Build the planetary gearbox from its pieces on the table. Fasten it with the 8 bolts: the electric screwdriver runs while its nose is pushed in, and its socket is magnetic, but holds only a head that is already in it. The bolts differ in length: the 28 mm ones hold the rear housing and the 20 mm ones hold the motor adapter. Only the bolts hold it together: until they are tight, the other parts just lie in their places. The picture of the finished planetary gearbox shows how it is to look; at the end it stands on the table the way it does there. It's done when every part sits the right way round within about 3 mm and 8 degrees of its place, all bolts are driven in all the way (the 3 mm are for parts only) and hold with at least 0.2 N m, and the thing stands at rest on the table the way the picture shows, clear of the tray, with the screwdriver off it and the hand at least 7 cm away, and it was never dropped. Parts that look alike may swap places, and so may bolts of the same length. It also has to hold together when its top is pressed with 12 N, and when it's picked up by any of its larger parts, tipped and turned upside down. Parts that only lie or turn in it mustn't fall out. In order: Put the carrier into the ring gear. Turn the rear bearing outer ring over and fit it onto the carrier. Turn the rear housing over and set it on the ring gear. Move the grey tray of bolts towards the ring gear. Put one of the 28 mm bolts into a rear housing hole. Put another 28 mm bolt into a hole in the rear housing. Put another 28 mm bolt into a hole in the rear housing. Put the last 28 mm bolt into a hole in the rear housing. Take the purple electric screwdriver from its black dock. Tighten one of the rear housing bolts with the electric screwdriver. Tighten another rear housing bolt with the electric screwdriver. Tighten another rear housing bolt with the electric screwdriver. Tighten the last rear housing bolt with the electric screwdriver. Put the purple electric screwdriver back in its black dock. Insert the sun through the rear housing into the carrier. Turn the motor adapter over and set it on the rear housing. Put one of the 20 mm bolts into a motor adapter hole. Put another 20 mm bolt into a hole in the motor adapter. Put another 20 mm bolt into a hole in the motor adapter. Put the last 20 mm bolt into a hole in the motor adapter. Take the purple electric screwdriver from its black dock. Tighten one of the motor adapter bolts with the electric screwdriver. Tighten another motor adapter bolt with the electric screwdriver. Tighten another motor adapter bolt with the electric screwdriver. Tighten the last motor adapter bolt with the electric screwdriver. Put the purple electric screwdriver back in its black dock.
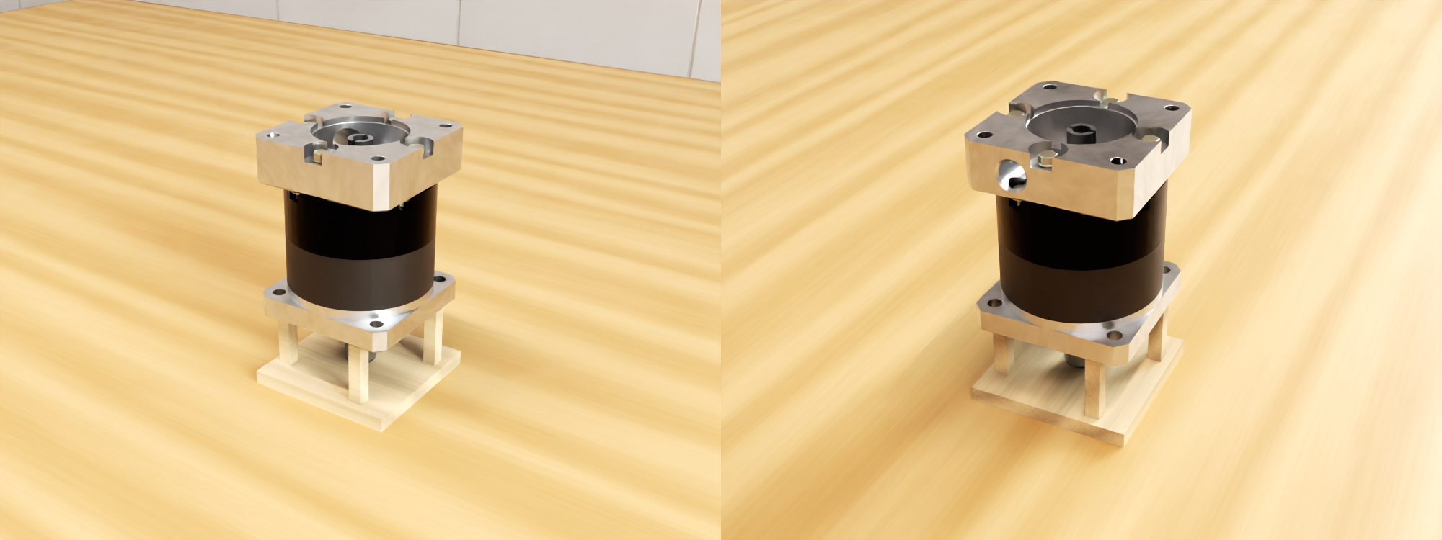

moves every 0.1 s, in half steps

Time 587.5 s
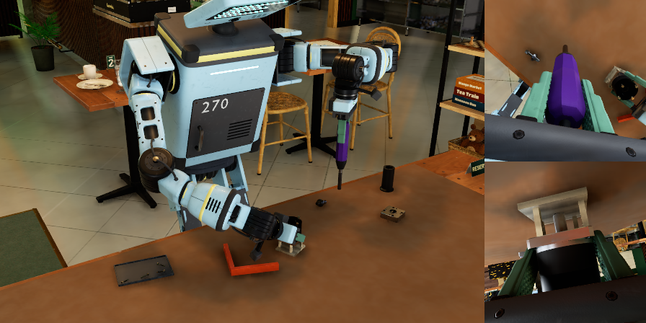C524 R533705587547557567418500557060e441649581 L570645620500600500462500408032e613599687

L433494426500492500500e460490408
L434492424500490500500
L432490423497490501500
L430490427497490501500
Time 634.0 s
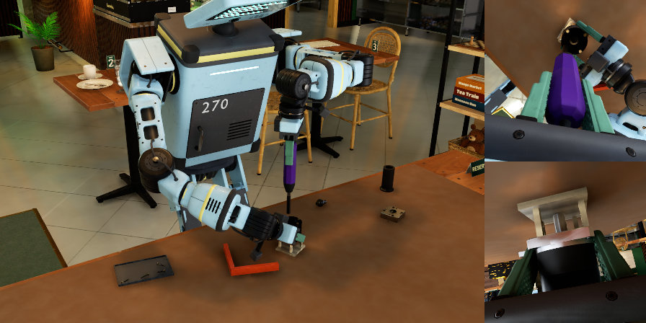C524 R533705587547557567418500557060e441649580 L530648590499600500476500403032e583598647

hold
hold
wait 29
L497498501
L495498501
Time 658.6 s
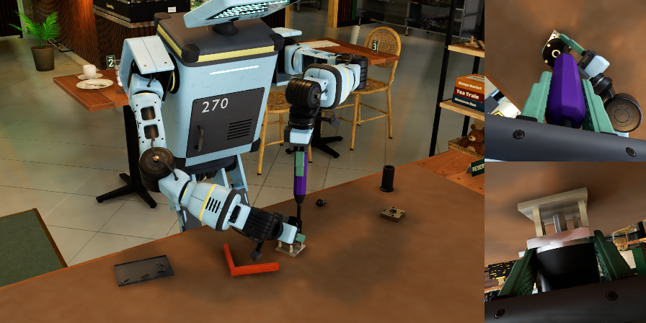C524 R533705587547557567418500557060e441649581 L536651579501600499476499403032e579600644

L496518502
hold
hold
hold
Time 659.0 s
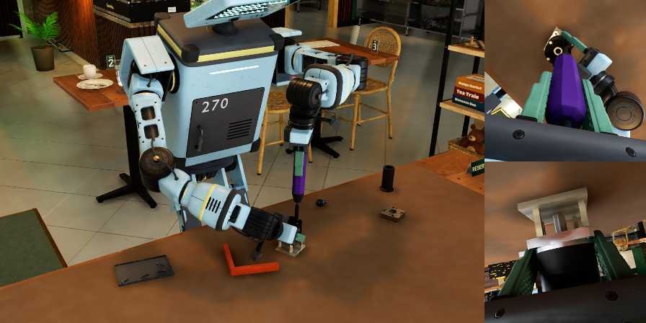C524 R533705587547557567418500557060e441649581 L536651580499600502476502403032e579600643

L497518493
L497518498
hold
hold
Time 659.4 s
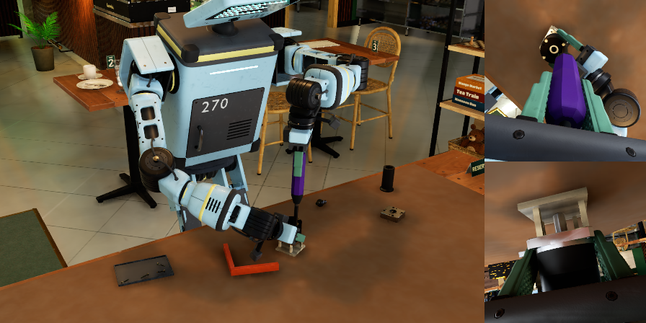C524 R533705587547557567418500557060e441649581 L535651580497600499475499403032e579601644

hold
hold
hold
L499518502
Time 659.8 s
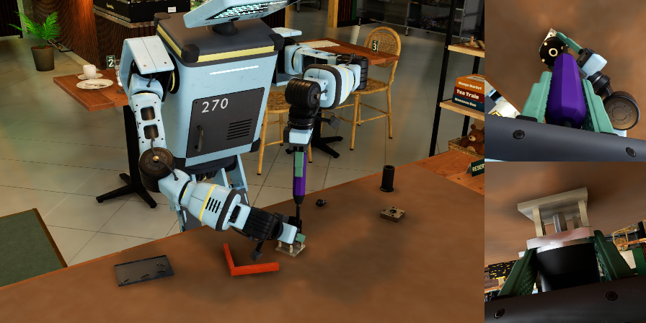C524 R533705587547557567418500557060e441649581 L536651579499600498475498403032e579600644

hold
hold
L503520495
L498518496
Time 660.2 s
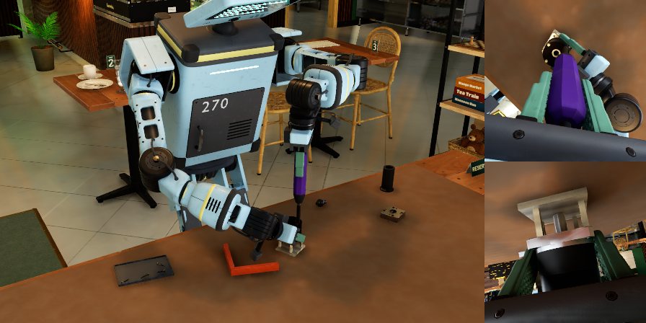C524 R533705587547557567418500557060e441649581 L536651580500600501476501403032e579600643

hold
hold
hold
hold
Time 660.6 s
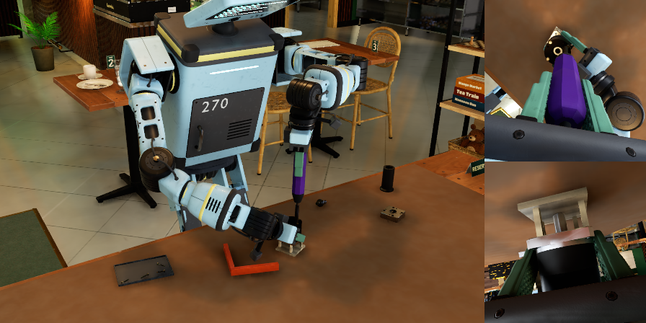C524 R533705587547557567418500557060e441649581 L536652580499600501476501403032e579600643

hold
hold
hold
hold
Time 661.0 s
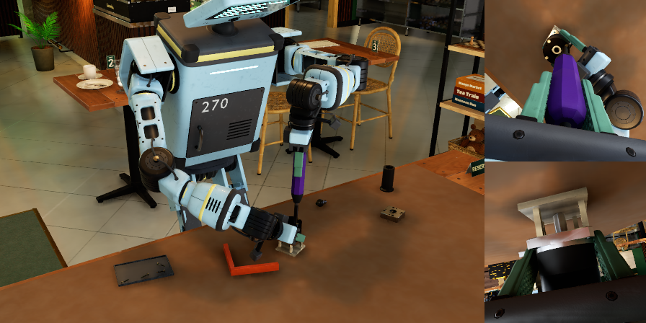C524 R533705587547557567418500557060e441649581 L535652580497600501475500403032e579600643

hold
L498516496
hold
hold
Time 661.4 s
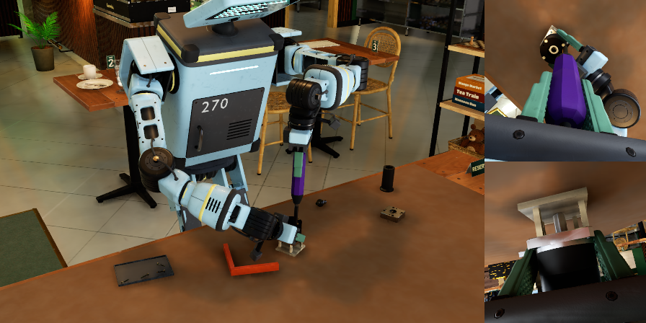C524 R533705587547557567418500557060e441649581 L535652579497600500475499403032e579601644

hold
hold
hold
hold
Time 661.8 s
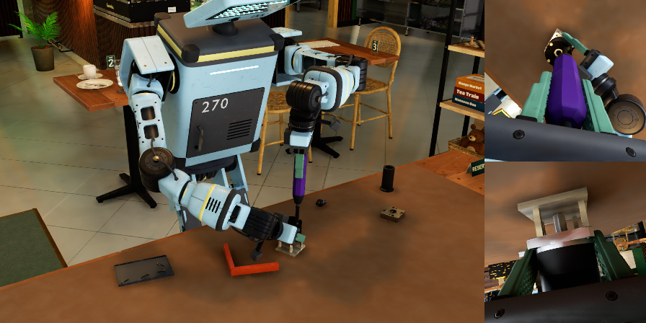C524 R533705587547557567418500557060e441649581 L537653580500600503476503403032e578601643

L497510493
L497506493
hold
hold
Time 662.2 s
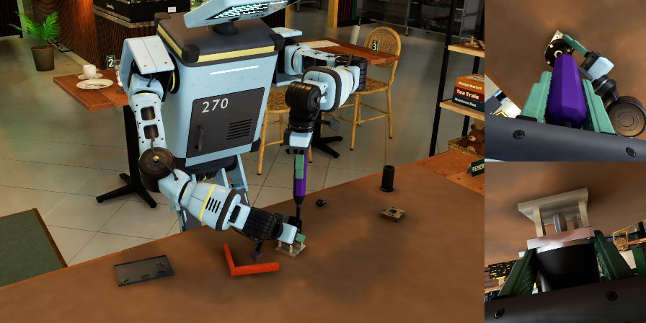C524 R533705587547557567418500557060e441649581 L537653580501600503476503403032e578601643

hold
hold
L496508500
L498504503
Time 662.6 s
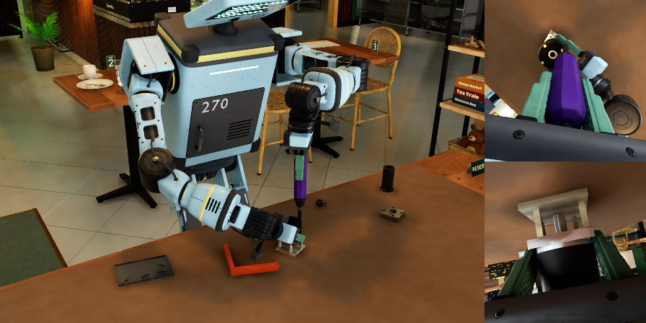C524 R533705587547557567418500557060e441649581 L536654579500600498476498403032e579601644

hold
hold
hold
hold
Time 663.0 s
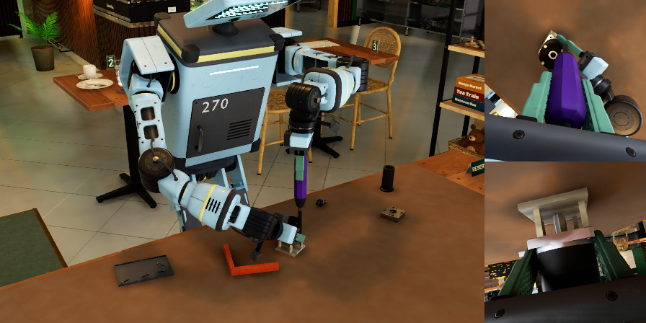C524 R533705587547557567418500557060e441649581 L536654579500600498476499403032e579601644

hold
hold
L498496503
L501496503504500505500
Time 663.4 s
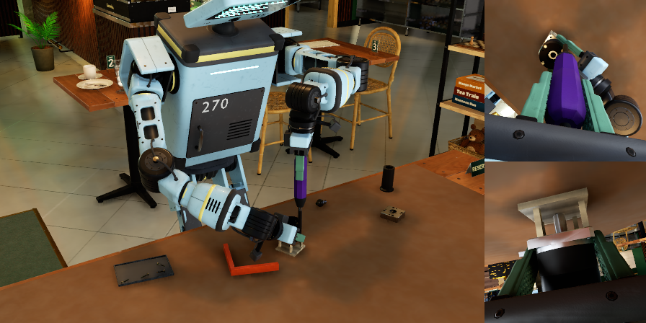C524 R533705587547557567418500557060e441649581 L537654579500600498476499403032e579601644

L502494501505500508500
L503492502505500508500
L503492502506502509500
L504492500506502509500
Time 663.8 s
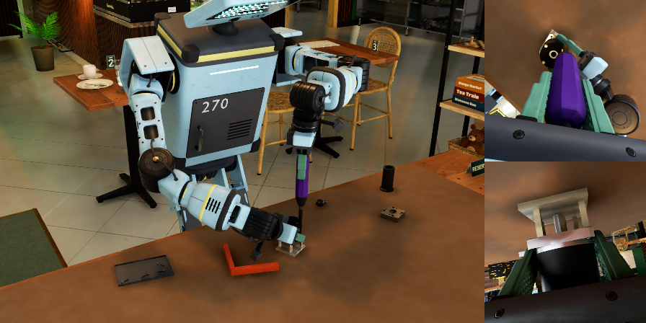C524 R533705587547557567418500557060e441649581 L538653579497600500476499403032e580601644

L504492500506500509500
L504490500505500508500
L505490499505500508500
L505490499505500508500
